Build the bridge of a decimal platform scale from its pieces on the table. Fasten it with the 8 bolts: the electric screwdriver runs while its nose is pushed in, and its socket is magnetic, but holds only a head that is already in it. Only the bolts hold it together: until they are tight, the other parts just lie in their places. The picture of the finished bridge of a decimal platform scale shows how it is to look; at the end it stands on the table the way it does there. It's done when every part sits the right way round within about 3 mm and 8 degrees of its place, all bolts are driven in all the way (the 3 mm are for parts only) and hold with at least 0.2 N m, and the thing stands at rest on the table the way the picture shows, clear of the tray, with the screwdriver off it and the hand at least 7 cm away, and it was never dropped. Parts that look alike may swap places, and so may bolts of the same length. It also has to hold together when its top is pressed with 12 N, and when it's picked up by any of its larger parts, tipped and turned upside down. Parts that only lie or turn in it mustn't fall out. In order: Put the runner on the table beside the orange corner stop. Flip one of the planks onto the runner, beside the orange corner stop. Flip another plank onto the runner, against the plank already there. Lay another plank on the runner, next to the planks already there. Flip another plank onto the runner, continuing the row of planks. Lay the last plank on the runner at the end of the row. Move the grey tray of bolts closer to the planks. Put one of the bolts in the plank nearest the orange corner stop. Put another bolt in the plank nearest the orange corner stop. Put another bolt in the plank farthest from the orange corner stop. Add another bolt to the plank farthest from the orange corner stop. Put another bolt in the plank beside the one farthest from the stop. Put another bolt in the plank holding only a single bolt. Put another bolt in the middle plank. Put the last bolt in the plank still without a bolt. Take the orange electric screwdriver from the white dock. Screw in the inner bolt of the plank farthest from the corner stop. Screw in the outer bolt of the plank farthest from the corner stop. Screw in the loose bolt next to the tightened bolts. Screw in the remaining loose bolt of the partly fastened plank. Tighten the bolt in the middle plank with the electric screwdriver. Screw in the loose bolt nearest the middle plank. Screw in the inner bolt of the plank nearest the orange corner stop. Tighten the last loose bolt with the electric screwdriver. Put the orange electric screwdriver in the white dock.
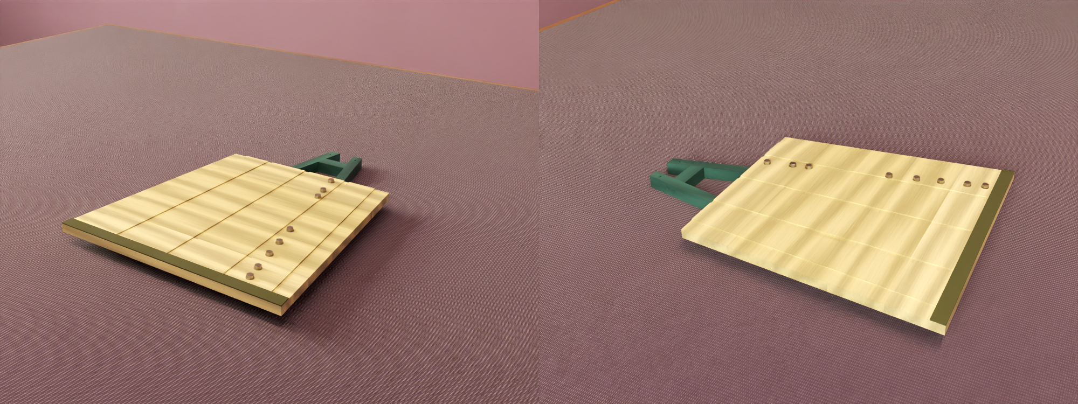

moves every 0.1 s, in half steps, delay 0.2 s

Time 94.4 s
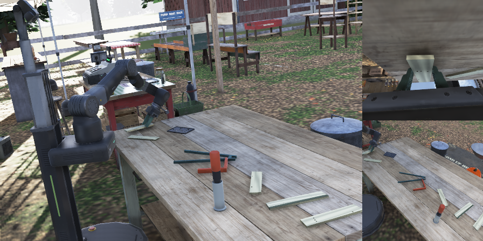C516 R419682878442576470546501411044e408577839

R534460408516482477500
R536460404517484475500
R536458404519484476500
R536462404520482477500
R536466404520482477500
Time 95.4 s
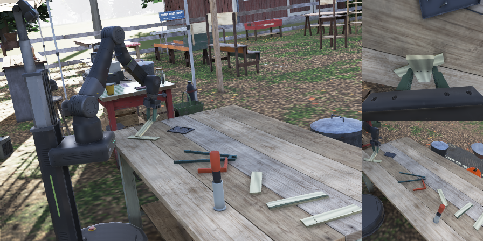C516 R436662830485598491570504429044e403528803

R536474404528484480500
R536474404527484482500
R536476404526484484500
R534478403528484485500
R532482402529484485500
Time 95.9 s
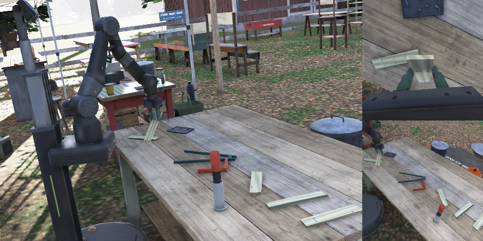C516 R446655804503599515581507442044e402516780

R531484404529484485500
R532486407529484485500
R532488407531484486500
R532492407532484489500
R531496408534484490500
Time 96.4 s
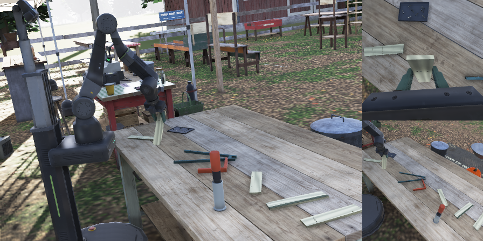C516 R455650778512590542589508456044e407513757

R530498410532484489500
R527498417529486492500
R521504430525490494500
R513516455517494497500
R506524478510496498500
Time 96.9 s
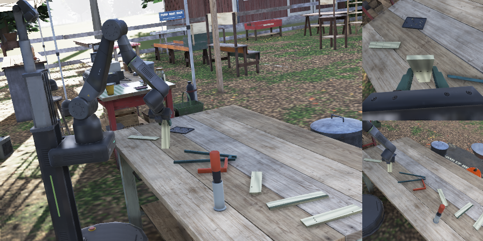C516 R464649753513572568595510471044e421521732

R501522494
R498518499
R497514501
R497510501
R497506501
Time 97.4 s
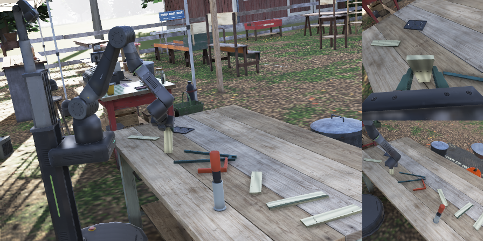C516 R466654746512566574596511476044e429528723

hold
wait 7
R499500502
R499498502498500499534
hold
R496498503500500500500
